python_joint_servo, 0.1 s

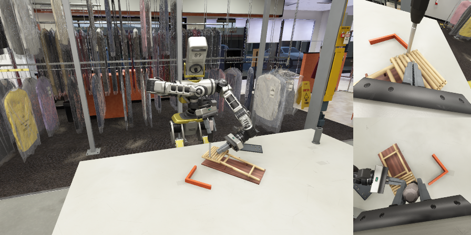R joints 108 26 -103 81 95 -67 31, 576 -82 225, 36 17 -92, 42 -91 -1, 27. L joints 52 13 -43 57 -82 69 -74, 554 -21 79, 0 -88 -47, -100 0 0, 2. Torso joints 350. Base. Camera 1436 -471 630, -92 22 -34, 24 97 -2
right.servo_j([1.877, 0.460, -1.797, 1.422, 1.655, -1.176, 0.533])
right.gripper.move(0.027)
left.servo_j([0.903, 0.230, -0.757, 0.990, -1.423, 1.211, -1.287])
left.gripper.move(0.002)
torso.move(0.350)
base.move(0.000, 0.000, 0.000)

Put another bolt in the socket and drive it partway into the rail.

right.servo_j([1.870, 0.458, -1.800, 1.418, 1.655, -1.173, 0.530])
right.gripper.move(0.000)
left.servo_j([0.900, 0.223, -0.760, 0.974, -1.425, 1.206, -1.298])
left.gripper.move(0.003)
